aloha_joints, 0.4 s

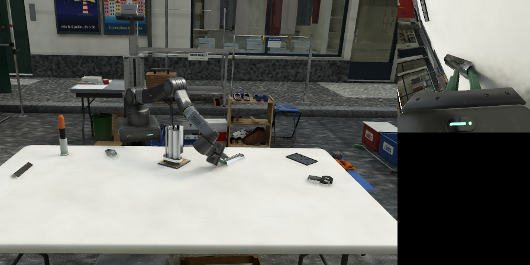R joints -23 80 34 55 83 -24, 627 400 786, -43 70 -57, 30 -49 -82, 22. Torso joints 445. Base. Camera 2321 -213 1518, -92 25 -31, 26 97 2
[-0.407, 1.390, 0.586, 0.955, 1.451, -0.414, 0.20, 0.445, 0.000, 0.000, 0.000]

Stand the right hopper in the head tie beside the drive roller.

[-0.406, 1.390, 0.587, 0.955, 1.450, -0.412, 0.14, 0.445, 0.000, 0.000, 0.000]
